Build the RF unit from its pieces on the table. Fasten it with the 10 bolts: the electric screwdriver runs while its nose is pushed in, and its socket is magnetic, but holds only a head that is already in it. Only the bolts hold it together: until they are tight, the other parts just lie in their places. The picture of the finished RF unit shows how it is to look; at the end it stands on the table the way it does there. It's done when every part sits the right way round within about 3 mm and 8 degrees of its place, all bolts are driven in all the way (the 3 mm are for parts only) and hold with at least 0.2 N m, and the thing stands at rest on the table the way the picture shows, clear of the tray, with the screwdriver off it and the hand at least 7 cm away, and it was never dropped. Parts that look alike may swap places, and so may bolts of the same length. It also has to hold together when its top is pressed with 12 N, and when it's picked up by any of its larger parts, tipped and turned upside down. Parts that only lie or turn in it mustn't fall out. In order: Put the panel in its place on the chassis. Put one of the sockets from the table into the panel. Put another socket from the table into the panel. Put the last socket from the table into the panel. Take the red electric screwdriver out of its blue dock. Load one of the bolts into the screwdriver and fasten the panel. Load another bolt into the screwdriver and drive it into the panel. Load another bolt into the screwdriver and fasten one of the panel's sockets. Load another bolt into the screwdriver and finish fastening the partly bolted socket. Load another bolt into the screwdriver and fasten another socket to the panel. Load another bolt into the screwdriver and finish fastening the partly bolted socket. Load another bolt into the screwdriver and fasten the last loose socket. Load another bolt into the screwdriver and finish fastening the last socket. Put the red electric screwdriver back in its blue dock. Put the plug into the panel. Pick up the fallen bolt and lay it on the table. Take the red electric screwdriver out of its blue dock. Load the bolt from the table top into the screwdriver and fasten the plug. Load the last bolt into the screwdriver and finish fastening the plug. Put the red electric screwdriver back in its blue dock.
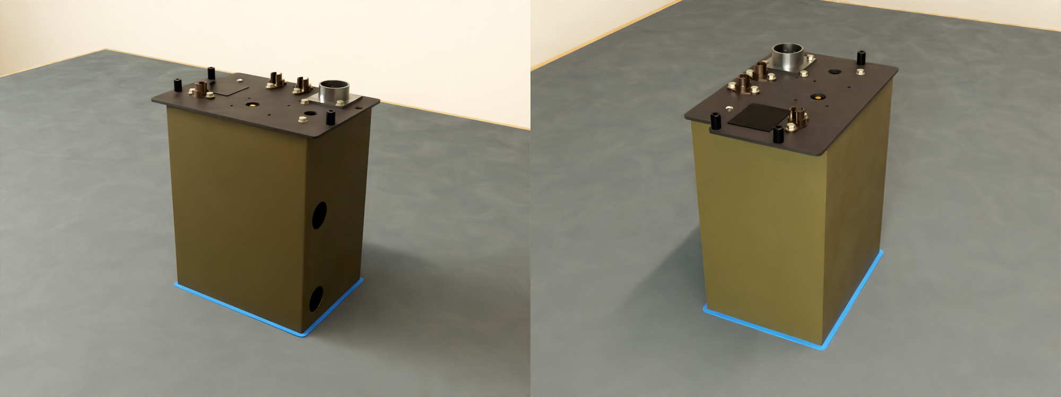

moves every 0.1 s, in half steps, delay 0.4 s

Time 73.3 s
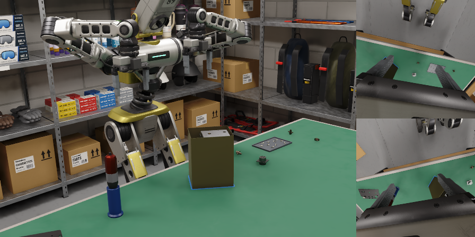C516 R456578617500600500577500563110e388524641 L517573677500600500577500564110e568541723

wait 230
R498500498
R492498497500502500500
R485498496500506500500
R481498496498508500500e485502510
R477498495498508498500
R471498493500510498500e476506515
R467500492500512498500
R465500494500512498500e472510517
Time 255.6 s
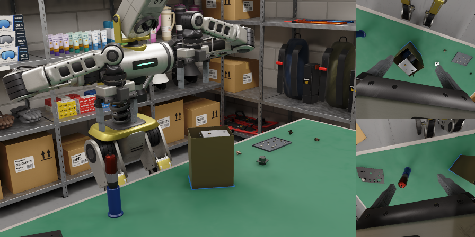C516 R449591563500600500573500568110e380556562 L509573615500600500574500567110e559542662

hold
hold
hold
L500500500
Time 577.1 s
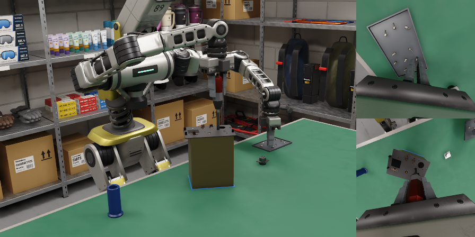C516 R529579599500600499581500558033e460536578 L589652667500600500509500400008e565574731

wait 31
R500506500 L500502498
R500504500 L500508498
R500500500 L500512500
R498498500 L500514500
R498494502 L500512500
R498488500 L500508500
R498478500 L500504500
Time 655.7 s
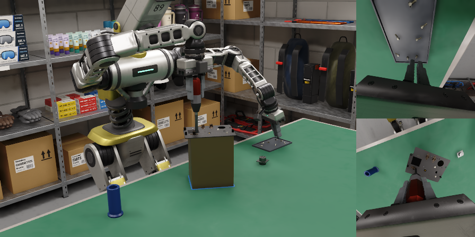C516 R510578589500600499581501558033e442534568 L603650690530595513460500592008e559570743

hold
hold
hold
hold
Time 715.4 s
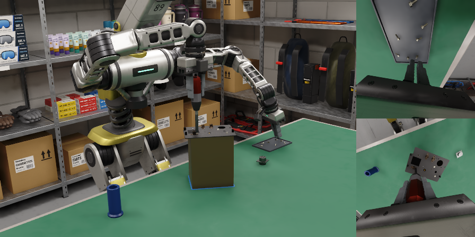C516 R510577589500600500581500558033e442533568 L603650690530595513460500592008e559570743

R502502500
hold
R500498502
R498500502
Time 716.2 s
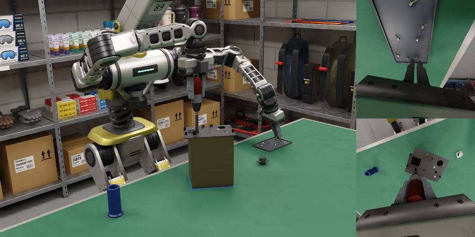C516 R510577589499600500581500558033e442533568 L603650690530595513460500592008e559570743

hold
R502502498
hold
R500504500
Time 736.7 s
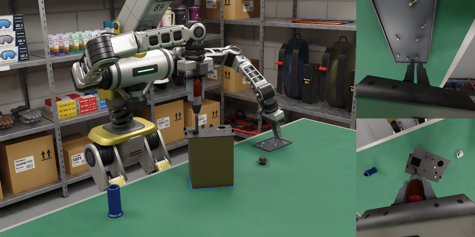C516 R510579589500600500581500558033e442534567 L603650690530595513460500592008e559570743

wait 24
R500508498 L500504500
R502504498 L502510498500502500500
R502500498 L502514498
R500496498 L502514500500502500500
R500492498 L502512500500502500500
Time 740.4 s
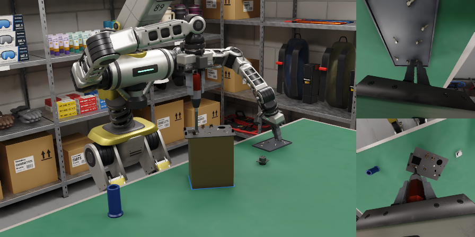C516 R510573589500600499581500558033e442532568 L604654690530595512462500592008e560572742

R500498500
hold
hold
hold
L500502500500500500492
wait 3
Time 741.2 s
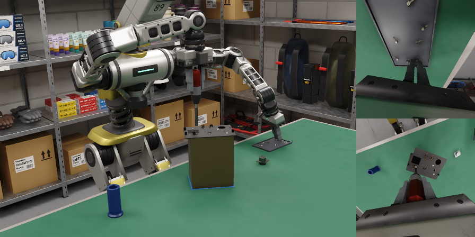C516 R510571589500600500581500558033e442531569 L604654690530595512462500592008e560571742

hold
L500498500
L502496500
L502488500
L500482500
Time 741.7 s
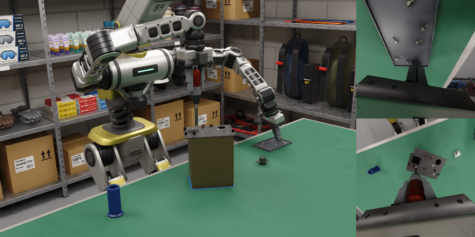C516 R510571589500600500581500558033e442531569 L604654690530595513462500592002e560572742

L500482500
L500486500
hold
hold
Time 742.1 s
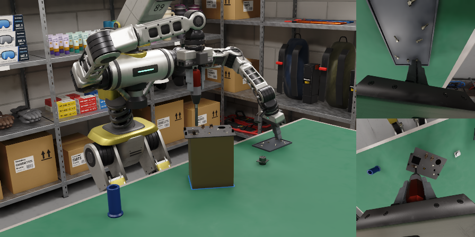C516 R510571589500600500581500558033e442531569 L604652689530595512462500592002e560571742

L500500500
hold
hold
hold
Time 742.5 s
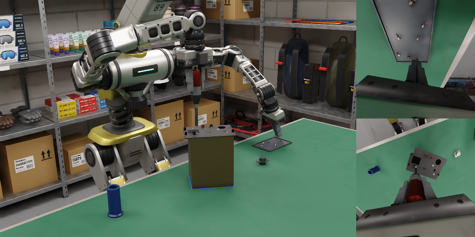C516 R510571589500600500581500558033e442531569 L604650689530595512462500592002e559570743

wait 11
R500496502 L498498498
R503492510 L496490496
R508486521e510486515 L489482493496500504500
R516482534 L478476486493498509500
R522480548 L465472474490498515500
R528478565 L451468459484496522500
R531486577 L438468449481494528500
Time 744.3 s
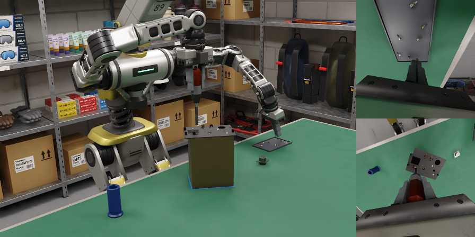C516 R510570590500600500581500558033e443531569 L603648689530595512462500592002e559570743

R534500583 L427468440478494533500
R534516583 L418468433476494535500
R531528579e543498541 L414466435476494537500
R527534573 L414464437476496539500
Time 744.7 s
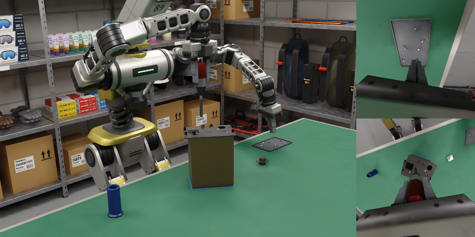C516 R516566602500600499581501558033e449527575 L594642682517599503459504591002e558568744

R521534560 L414464437476494539500
R515530545 L414464435478494539500
R507522529 L418462437478494539500
R504516520 L420460437478496539500
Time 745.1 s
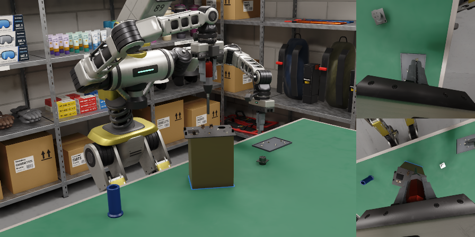C516 R523571619500600499581501558033e459526584 L577635669491599487454508588002e559568744

L417460439478496541500e510506483
R500500502 L415462439480496540500
L419460439480494538500
L423462442482496536500
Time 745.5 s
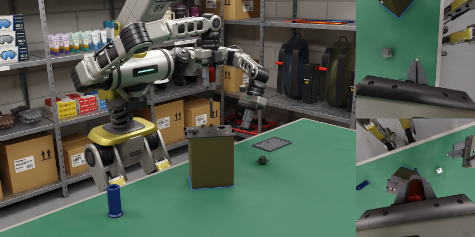C516 R525577628500600499581500558033e465528589 L559627655465589470448508585002e560570741

L432472451486498532500
L443486458489498525500e509516477
L454494465490498519500
L463498472493498513500
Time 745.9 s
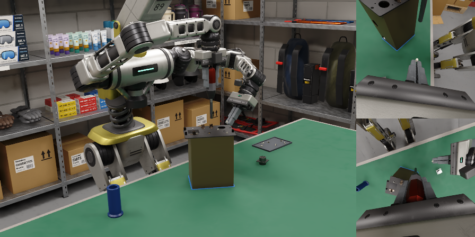C516 R526578629500600499581500558033e465528590 L541618642443570457443504582002e563573737

L474504481497500506500
L485506488
L491506493
L496504496
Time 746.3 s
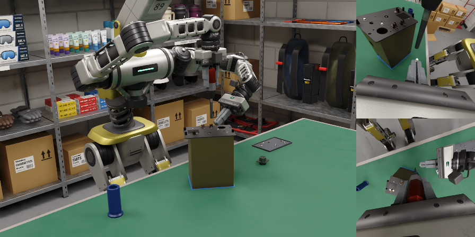C516 R526577629500600499581500558033e465528590 L529615633432555451442500581002e565577732

L498502498
hold
hold
hold
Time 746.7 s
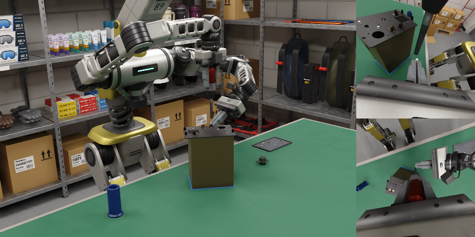C516 R526577629500600499581500558033e465528589 L526617631431553451442500582002e565579729

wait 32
R500500502
R498504504
R497510506
R495516509
R495518509
R498512504 L500498500
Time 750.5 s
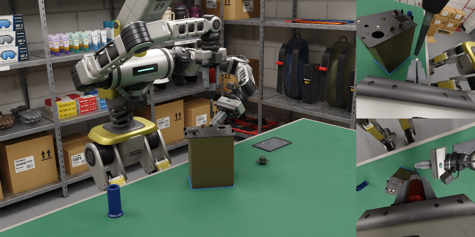C516 R526578629500600499581500558033e465528590 L526617630431553451442500582002e565579729

R500506500
R500502498
R500500498 L500500500
R502500500
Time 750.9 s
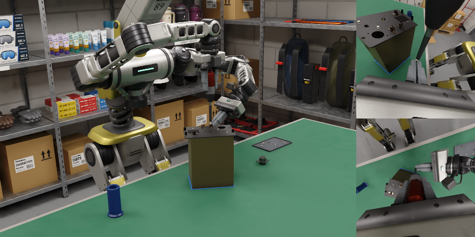C516 R525581631500600499581500558033e466529589 L526617630431553451442500582002e565579729

hold
R498500502
hold
R496500500
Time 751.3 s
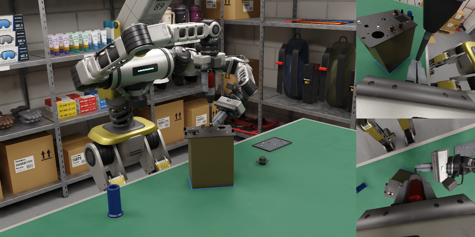C516 R525582630500600500581500558033e466529589 L526617630431554451442500581002e565579729

R498502498
hold
R500500498
R502500498
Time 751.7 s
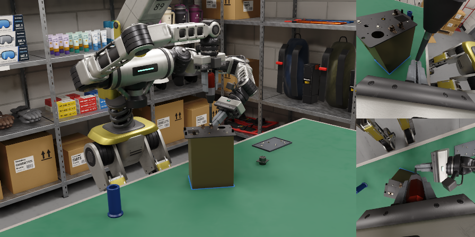C516 R525582630500600499581500558033e466529589 L526617630431554451442500582002e565579729

R504500498
R502502502
hold
R496502502
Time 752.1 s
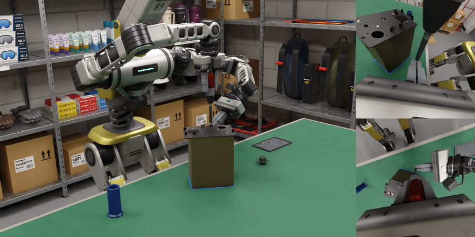C516 R525582630500600500581500558033e466529589 L526617630431554451442500582002e565579729

hold
hold
hold
hold
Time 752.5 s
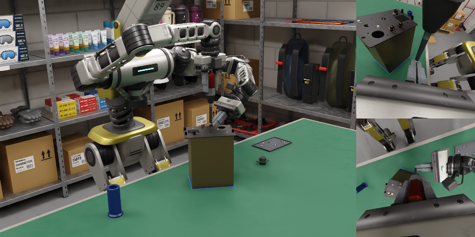C516 R525582630500600499581501558033e466529589 L526617630431554451442500581002e565579729

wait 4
R500500500500490500500
R500500500500468500500
R500500500500448500500
R500500500500440500500
R500500500500438502500
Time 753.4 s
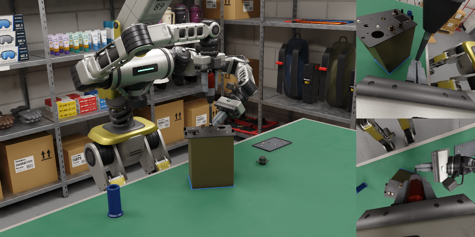C516 R525582630500600499581500559033e466529589 L526617630431554451442500582002e565579729

R498502500500438502500
R498502502500438500500
R498502500500438500500e502508496
R500502500502438502500
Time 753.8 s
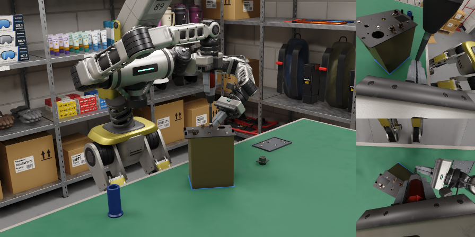C516 R525582630500600499553501585033e467532588 L526617630431554451442500582001e565579729

R500502500500440502500
R498502500500448500500
R498500500500472500500
hold
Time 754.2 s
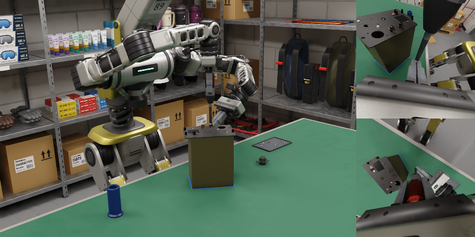C516 R525582630500600499509501600033e467534587 L526617630431554451442500582001e565579729

hold
hold
hold
hold
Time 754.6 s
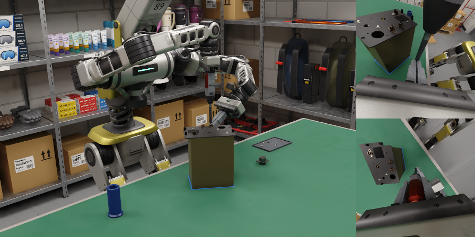C516 R524582630501600499480501598033e468536586 L526617630431554451442500582002e565579729

hold
R500502500500514502500
R502502498500538502500
R502502498500554500500
R502500500500560500500
R500500502500562500500
R500500504500562500500e495482507
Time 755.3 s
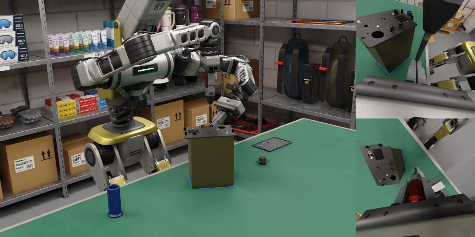C516 R525582630500600499484501599033e468536586 L526617630431554451442500582002e565579729

R500500502500562500500
R500498502500560498500
R500500500500560500500
R500500500502562500500
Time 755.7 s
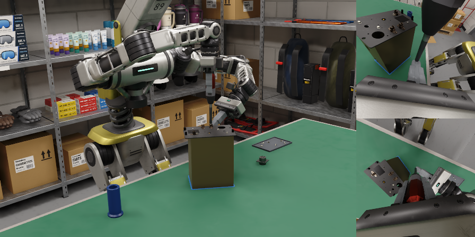C516 R525583630500600500532500595033e468535587 L526617630431554451442500582000e565579729

R500500500502548500500
R500500500500524498500
R500502502
R500500500
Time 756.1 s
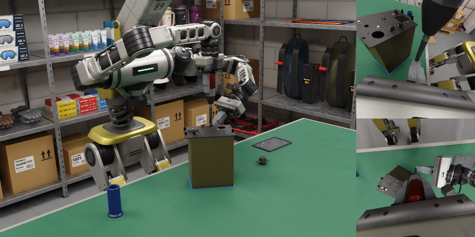C516 R525583630500600499567501575033e467531588 L526617630431554451442500581000e565579729

hold
hold
hold
L500498500500500500514
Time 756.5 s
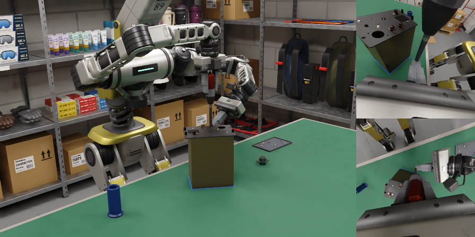C516 R525583630500600499582501558033e466530589 L526617630431554451442500582000e565579729

L500500500500500500513
hold
R500496500
hold
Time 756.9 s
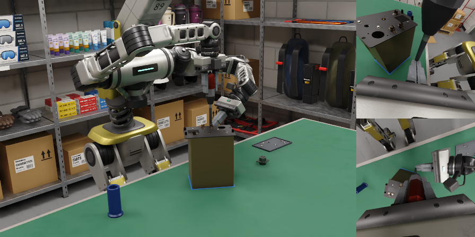C516 R525583630500600499582501558033e466530589 L526617630431554451442500582000e565579729

hold
hold
hold
hold
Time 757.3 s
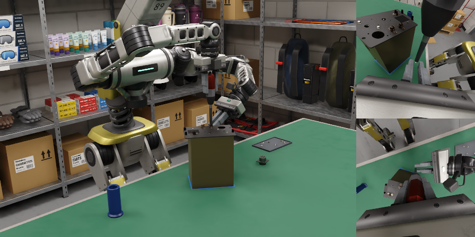C516 R525583630500600499582500558033e466530588 L526617630431554451442500582013e565579729

L506494503
L513488509
L515486510
L513490511
L509494505
L504496502
hold
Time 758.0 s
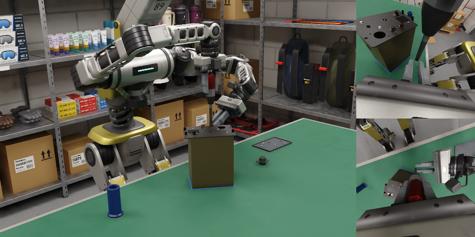C516 R525583630500600499582500558033e466530588 L527616631431554451442500582013e565578730

hold
hold
hold
hold
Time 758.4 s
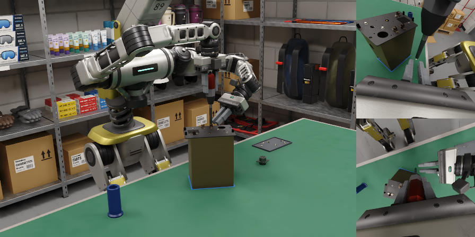C516 R525583630500600499582500558033e466530588 L529614632431554451442500581013e565577731

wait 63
L500500502
R498494500 L502498504
R498488500 L507494507
R498480496 L511490511502498502500
R495470491 L520490516510492503500
R490462483 L528494519519486506500
R482456470 L539500522529478509500
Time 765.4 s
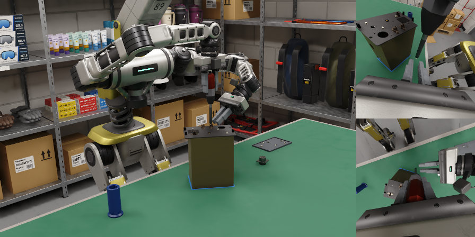C516 R525583630500600499582500558033e466530588 L530614633431554451442500582013e565577732

R477452454e465480478 L545508525540470514503
R470454435 L545518525552460516500
R465460421 L545526525560452517495
R462472412 L545528525562446517500
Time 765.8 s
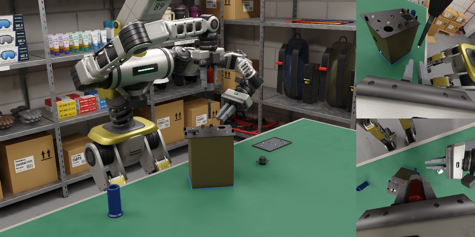C516 R523576627500600499582500558033e464528588 L535612637433556451436490576013e564574734

R461488408 L545528527560442517500
R464504412e447512456 L545530527560438517500
R467516419 L547530525558436516500
R470520435 L547530523556434512500
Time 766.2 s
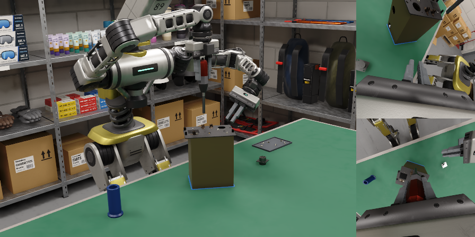C516 R517567613500600499582500558033e455525581 L545616642441567456420457542011e563572737

R476520452 L545532525554432512503
R484514468 L545530525551430510500
R490508481 L547528525549428508500
R495502491 L551526526545426505495
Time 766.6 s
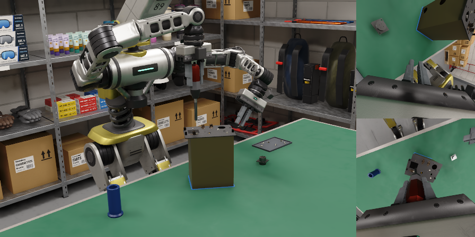C516 R510568596500600499582500558033e443528571 L553621647449577462419442489011e563571737

L552524528543426503500
L550526529541424503500
L547530527538422502500
L548530529536420498500
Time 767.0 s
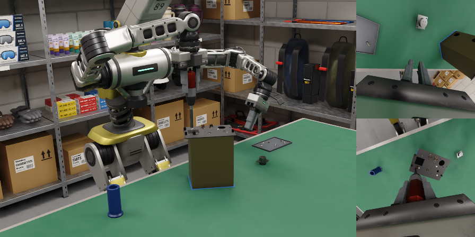C516 R506572588500600499582500558033e438531567 L565629653462588471451455426012e563571737

L548528529534418496500
L550526529530418495500
L550526531525418493500
L550526531523418489500
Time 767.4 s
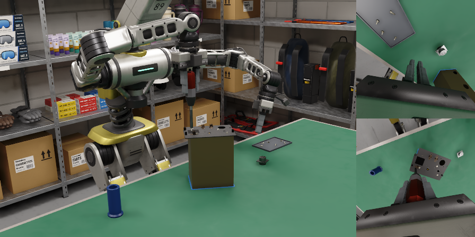C516 R506572588500600499582500558033e438531566 L575635659475595480502480402008e563571736

L545526527521422490500
L537528520517434490500
L528528515513446490500e505502489
L521526512509462493500
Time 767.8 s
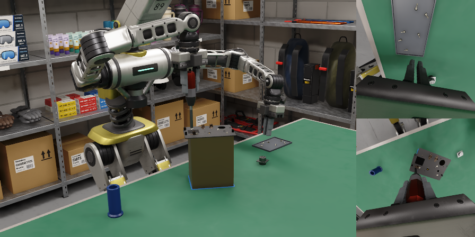C516 R506572588500600499582500558033e438531566 L585640664487598489552497415008e563572735

L515524508506474495500
L507524505
L502518502500496498500
L500512500
